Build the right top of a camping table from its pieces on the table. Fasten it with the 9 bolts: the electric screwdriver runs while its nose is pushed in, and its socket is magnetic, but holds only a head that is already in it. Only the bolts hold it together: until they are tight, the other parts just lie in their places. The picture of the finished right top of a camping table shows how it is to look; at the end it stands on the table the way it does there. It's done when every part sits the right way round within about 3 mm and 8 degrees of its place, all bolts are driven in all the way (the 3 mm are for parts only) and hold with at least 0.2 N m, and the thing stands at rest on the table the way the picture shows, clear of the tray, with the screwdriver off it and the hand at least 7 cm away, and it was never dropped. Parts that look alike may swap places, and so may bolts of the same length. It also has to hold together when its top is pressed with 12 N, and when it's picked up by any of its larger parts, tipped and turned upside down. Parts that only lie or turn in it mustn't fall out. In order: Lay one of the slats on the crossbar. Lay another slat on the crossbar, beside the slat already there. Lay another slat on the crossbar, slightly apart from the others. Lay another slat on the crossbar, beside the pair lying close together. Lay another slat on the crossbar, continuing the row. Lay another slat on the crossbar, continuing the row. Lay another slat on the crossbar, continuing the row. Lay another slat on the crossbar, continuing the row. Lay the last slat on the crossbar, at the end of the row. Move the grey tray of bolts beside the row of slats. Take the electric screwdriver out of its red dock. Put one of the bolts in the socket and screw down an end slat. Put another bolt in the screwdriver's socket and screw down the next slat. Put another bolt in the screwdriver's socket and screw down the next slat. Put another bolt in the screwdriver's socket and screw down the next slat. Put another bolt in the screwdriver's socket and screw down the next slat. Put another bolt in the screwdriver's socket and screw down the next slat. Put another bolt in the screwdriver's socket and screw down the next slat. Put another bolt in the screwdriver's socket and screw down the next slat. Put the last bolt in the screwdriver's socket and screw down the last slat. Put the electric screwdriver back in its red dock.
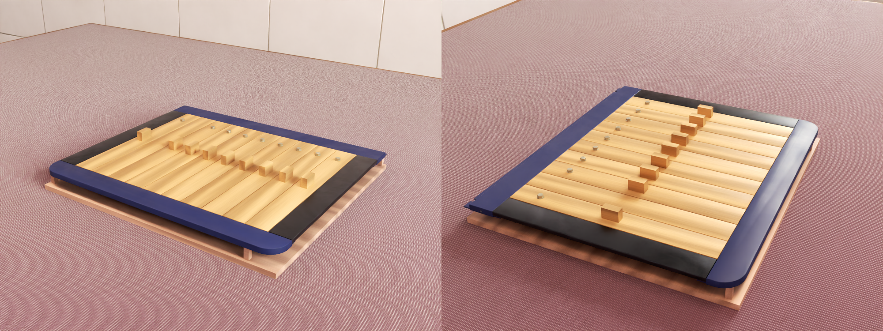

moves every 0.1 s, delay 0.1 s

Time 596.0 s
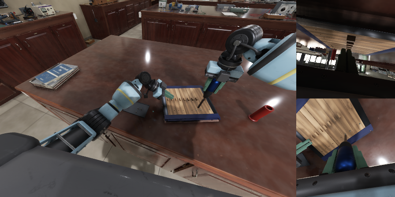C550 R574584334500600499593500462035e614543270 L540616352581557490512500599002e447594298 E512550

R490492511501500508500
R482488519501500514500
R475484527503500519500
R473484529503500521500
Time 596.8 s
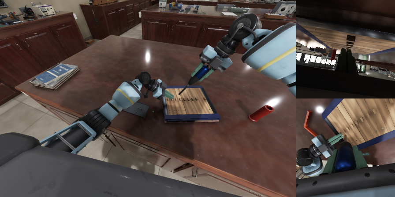C550 R559577350461592504585538463035e604545277 L540616352581557490512500599002e447594298 E512550

R496505501
R499503500
hold
hold
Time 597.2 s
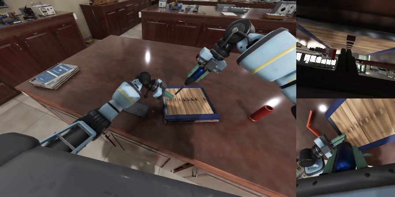C550 R557579352458591505584540464035e603547278 L540616352581557490512500599002e447594298 E512550

hold
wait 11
R498500498
R497501497
R496502497
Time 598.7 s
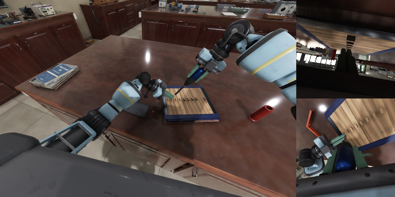C550 R556580351459591504584540464035e603547278 L540616352581557490512500599002e447594298 E512550

R497503497 L500499500
R498503499
R498502500
R497502500
